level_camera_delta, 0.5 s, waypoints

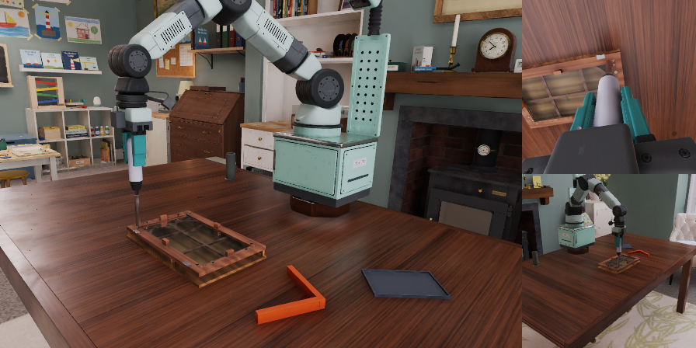R -294 189 846, 0 100 0, -71 0 71, 31. Camera 395, 1 25 97, 100 -3 0

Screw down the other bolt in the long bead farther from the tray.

R500504500500500500469
